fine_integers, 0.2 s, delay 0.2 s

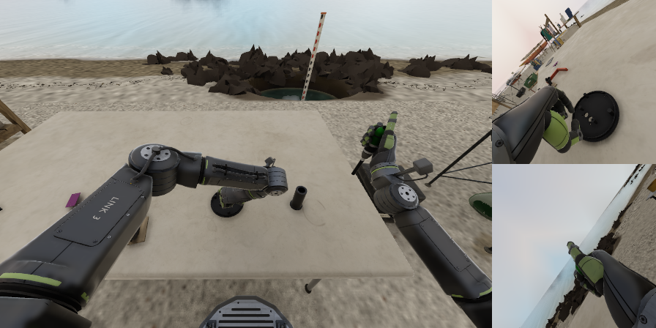R 552 -345 303, 82 54 19, 52 -84 16, 0, tips 66 95 80, 22 45 81, 5 36 71, -11 33 68, -29 47 75. L 450 54 51, 4 19 -98, -21 -96 -19, 6, tips 18 -32 106, 18 -62 108, 6 -43 74, -10 -40 66, -21 -39 60. Base. Head 0 45. Camera 104 -3 593, 71 0 -71, 0 -100 0
55183,-34483,30258,-16944,-6661,-21571,0,6576,9473,7985,2162,4460,8095,503,3551,7087,-1098,3280,6793,-2895,4696,7536,44970,5359,5108,-29305,3139,-272,552,1761,-3217,10618,1793,-6209,10767,638,-4330,7420,-960,-4004,6571,-2094,-3918,5953,0,0,0,6,7860

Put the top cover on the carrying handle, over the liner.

55208,-34501,30291,-16980,-6690,-21545,0,6397,9552,8013,2165,4460,7918,480,3644,6925,-1120,3378,6652,-2895,4763,7551,45462,5183,4719,-29296,3117,-252,574,1763,-3200,10625,1787,-6218,10772,635,-4334,7446,-964,-4012,6543,-2081,-3877,5924,-1,-13,0,8,7861
